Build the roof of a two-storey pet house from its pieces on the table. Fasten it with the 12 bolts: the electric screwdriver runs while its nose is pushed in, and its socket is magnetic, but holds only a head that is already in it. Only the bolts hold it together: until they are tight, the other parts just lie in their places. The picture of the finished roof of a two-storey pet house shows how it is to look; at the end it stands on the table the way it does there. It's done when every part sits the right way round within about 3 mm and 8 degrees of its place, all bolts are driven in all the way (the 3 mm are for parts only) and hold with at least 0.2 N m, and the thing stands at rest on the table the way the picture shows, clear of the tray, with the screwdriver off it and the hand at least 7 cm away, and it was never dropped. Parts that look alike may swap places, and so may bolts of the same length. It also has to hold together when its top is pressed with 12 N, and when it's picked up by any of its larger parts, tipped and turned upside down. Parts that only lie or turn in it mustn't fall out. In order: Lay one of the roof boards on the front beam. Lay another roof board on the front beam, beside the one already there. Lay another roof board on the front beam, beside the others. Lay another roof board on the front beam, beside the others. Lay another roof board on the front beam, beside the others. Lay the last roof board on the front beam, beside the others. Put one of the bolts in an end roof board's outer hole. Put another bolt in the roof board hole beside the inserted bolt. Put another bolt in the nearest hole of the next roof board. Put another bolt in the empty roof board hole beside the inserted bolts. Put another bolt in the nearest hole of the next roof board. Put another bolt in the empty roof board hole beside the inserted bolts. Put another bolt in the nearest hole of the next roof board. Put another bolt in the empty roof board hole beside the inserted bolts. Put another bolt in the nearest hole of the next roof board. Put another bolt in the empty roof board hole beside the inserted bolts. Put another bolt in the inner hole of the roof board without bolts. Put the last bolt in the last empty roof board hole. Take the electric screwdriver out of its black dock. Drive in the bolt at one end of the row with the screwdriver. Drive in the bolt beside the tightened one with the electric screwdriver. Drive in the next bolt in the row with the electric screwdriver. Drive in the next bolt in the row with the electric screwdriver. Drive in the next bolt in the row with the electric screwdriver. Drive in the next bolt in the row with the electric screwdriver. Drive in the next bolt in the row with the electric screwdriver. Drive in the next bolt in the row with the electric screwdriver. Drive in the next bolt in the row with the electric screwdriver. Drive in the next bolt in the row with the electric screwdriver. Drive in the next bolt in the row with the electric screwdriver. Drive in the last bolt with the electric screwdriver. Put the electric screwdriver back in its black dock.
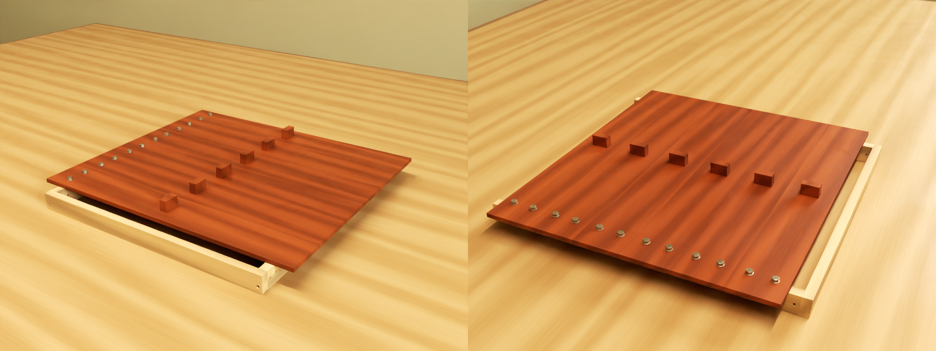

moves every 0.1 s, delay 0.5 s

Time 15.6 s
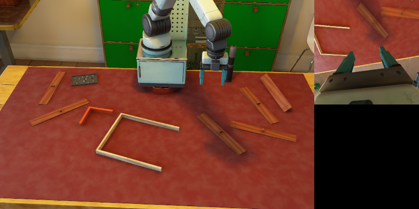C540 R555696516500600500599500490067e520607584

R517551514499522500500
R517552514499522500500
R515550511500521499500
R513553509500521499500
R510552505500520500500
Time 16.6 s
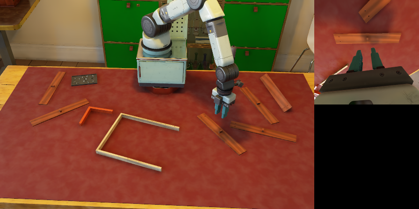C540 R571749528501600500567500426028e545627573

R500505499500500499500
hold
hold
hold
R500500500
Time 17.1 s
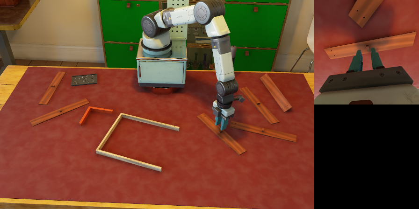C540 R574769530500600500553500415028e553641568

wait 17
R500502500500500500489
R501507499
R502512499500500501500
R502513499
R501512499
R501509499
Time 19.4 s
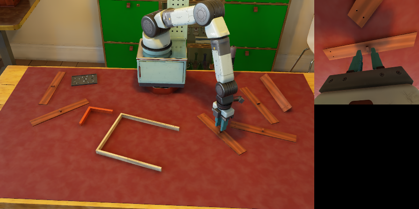C540 R574770530501600500553499415028e552642568

R500507500
R500504500
R500502500
R500501500
R500501500500500500483
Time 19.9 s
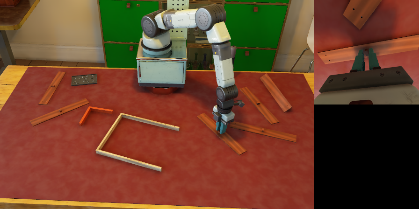C540 R574776529500600500553500415017e554647566

R500500500
hold
hold
hold
hold
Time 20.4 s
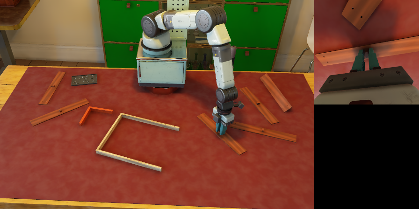C540 R574777529500600500553500415017e555649566

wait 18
R500497500
R499487499
R494478497500502500500
R480476493500506500500
R465479488500510500500
R453485485501516500500
R447490484501521500500
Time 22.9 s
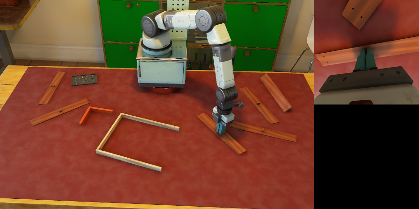C540 R574776529500600500553500415007e555648566

R446494484500522500500
R447494483499522500500
R446493482500522500500
R447493482500522500500
R447492483500523500500
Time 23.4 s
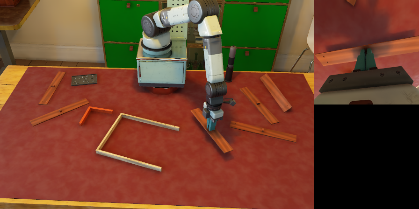C540 R558766523500600500536500407007e546639565

R449493484500522501500
R450496484500519501500
R455502486500516500500
R467511489500511500500
R478518493499506500500
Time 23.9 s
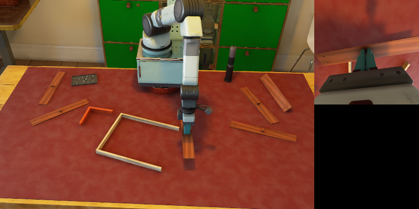C540 R529763514501600500495500400007e530635558

R489518496
R497514498500501500500
R500508499
hold
hold
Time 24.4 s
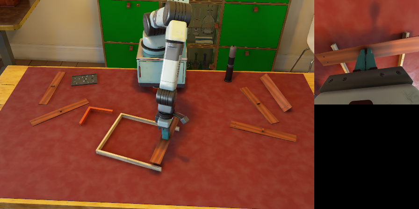C540 R507764506500600500467500406007e519637552

hold
hold
hold
hold
hold
hold
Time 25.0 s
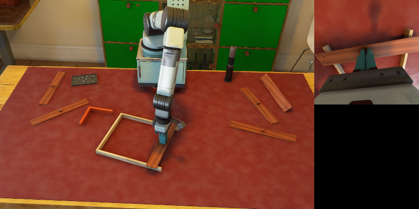C540 R505769506500600500465500406007e517642549

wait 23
R501502500
R501505500
R501506499
R500505499
R500504500
hold
R500501500
R500501501
R500501501
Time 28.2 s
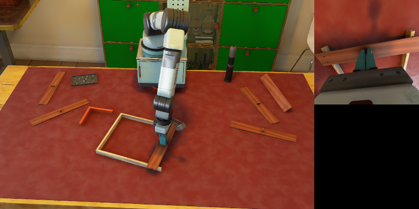C540 R506771505500600499465500406007e517643548

R500502500
R500502500
R500502500
R500501500500500500500
hold
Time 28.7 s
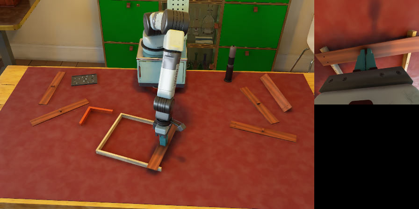C540 R506772506500600500465500406007e517644548

hold
hold
hold
hold
hold
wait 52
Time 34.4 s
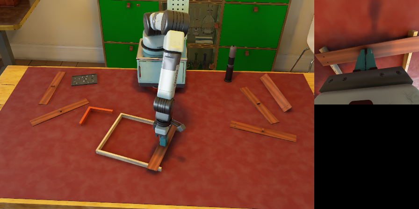C540 R506773506500600500466500406007e517645548

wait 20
R500501500500500500514
R500501500500500500513
hold
hold
hold
hold
R500495500500500500508
R501487499
R508481499500499500500
R520480500500497500500
R532482499500494500500
R543487498500489500500
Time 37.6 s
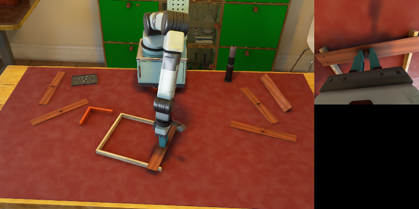C540 R506773506500600500466500406020e517645547

R549493498500485500500
R552496499500481500500
R552498500500479500500
R552498503500478500500
R552498505500477500500
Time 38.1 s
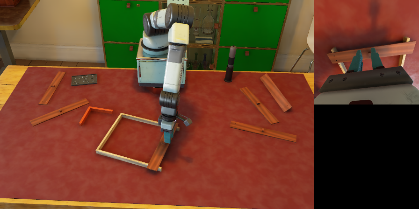C540 R513764505500600500470500405028e522639552

R554498506500477500500
R554500507500478500500e520507507
R554501508500478500500
R554501510500478499500
R552500511500478499500
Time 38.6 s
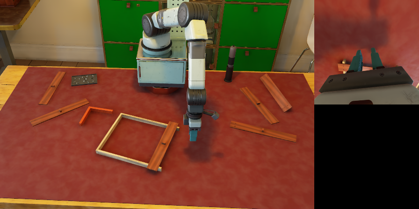C540 R541762506500600500504500400028e536640557

R551501512500477500500
R551501513500477500500
R548501515500478500500
R550500517500478499500
R549500517500478499500
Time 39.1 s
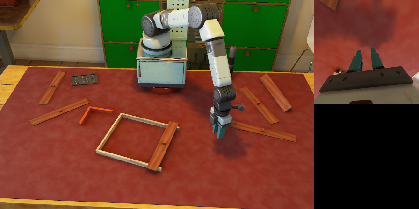C540 R569761510500600500544500410028e547644562

R549501519500478500500
R548503521500481500500
R545505522500485500500
R537509519500490500500
R529512515500494499500
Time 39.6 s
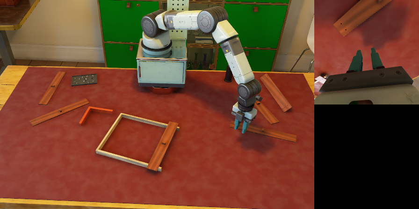C540 R596762518500600500577500436028e558651567

R520514509500497499500
R510515504
R503511501
R501506500
R501501500
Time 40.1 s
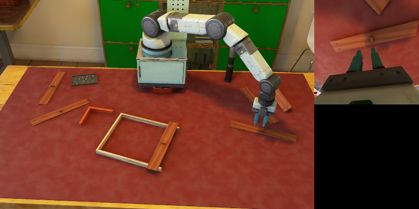C540 R620764529500600500593500463028e568661573

hold
hold
hold
hold
hold
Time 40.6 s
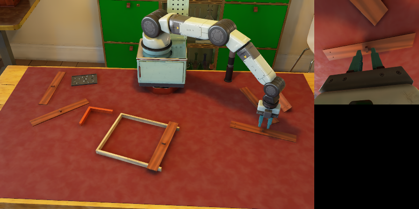C540 R626770531501600500594499466028e571669575

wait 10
R500501500500500500489
R500505500
R500510500500500501500
R499512499
R499512499
R500511499
R501508500
R500505500
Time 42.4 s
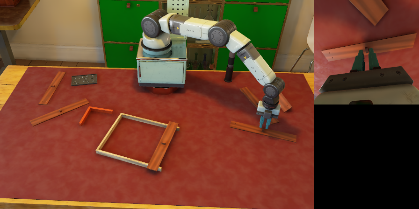C540 R626771531501600500594499466017e571669575

R500503500
hold
hold
R500500500500500500483
hold
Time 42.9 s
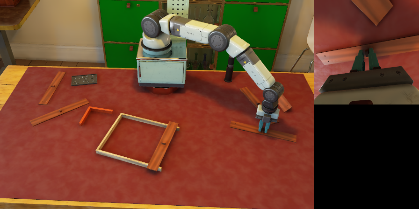C540 R626776531500600500594500466017e571675574

hold
hold
hold
hold
hold
hold
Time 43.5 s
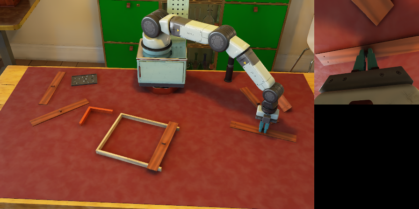C540 R626777531500600500594500466008e571676574

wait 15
R500498500
R498490500
R494482500
R480479497500502500500
R466480494500505500500
R455484491500511500500
R450489491500515501500
R445493491500519501500
R444495492501521500500
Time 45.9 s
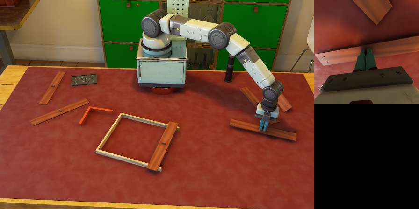C540 R625773531500600500594500466007e571671574

R445496493501521500500
R444496492500522501500
R444496493500522501500
R444496492500522500500
R446496491500522500500
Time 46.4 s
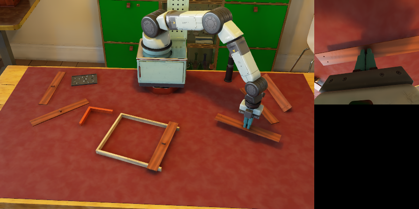C540 R601766527500600500584500446007e562651571

R447496491500521500500
R446496491500522500500
R447496491500522500500
R446496492500522501500
R445497492500522501500
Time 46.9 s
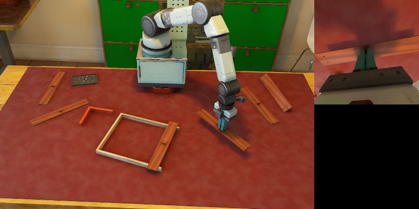C540 R571764522500600500556500417007e549640566

R445496492500522500500
R445496492500521500500
R445496491500521500500
R444498490500520500500
R445500491500517500500
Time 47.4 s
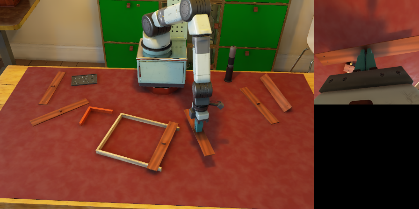C540 R543762517500600500519500402007e536635561

R450503492500513500500
R461509494500508500500
R472515496500504501500
R485516498
R494515500
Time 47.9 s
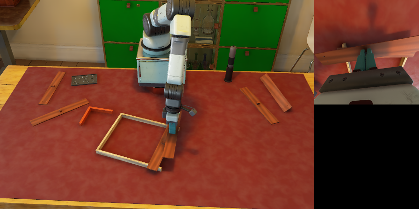C540 R516760513500600500483500402007e520633556

R499509500500500500500
hold
hold
hold
hold
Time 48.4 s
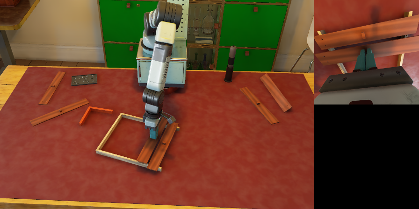C540 R494766509500600500466500406007e509638550

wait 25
R500504500
R500507500
R501508501
R501507501
hold
R501502500
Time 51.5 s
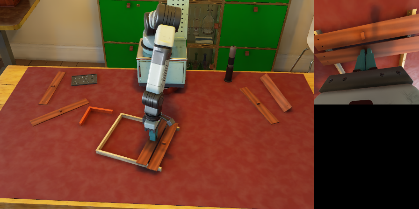C540 R494768509500600500466500406007e509639549

R501501499
R501501500
R500501500
R500502500
R500502500
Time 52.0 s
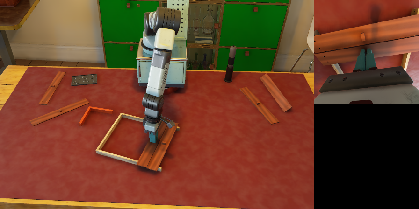C540 R494771510500600500466500406007e509642548

R500502500
hold
hold
hold
hold
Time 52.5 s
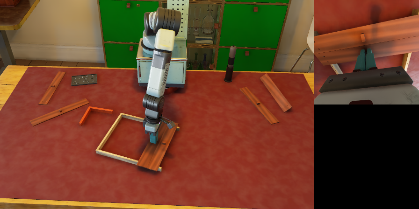C540 R494772510500600500466500406007e509642547

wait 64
R500501500500500500515
R500501500500500500513
hold
hold
R500498500500500500508
R501491501
R504483502
R516480505
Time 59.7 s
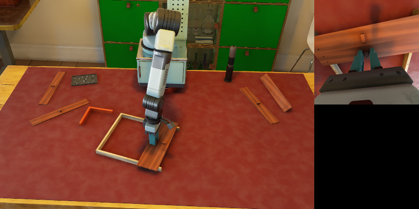C540 R494773510500600500466500406022e509643547

R529482509500499500500
R542487512500497500500
R549491514500496500500e528489514
R553494515501494500500
R553496516500493500500
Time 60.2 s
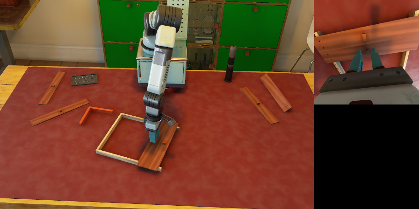C540 R496768510500600500466500406028e510640549

R553499517500492500500
R555501518500492500500
R553501519500492500500
R551500519500492499500
R551500521500492499500
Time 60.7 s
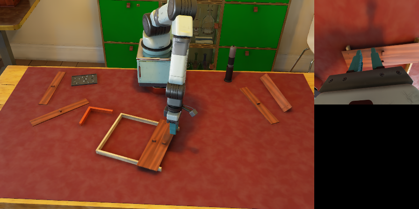C540 R520762517500600500473500404028e524633557

R549501523500492500500
R551500524500491500500
R550499524500492500500
R549499525500492500500
R549499528500492500500
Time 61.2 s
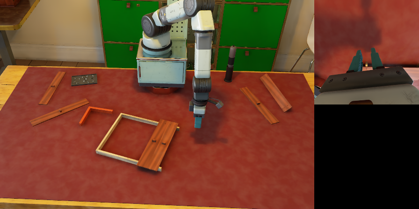C540 R546762527500600500486500401028e541632566

R549500529500492499500
R547501529500492499500
R547500530500491500500
R547499530500491500500
R545499529500492500500
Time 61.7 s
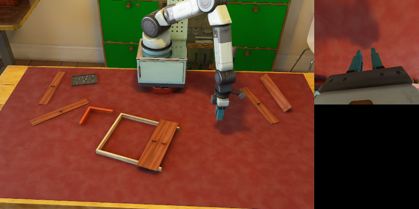C540 R575762541500600500503500400028e557634579

R545500531500492500500
R544500532500493499500
R544501533500493499500
R544503533500494500500
R539506530500496500500
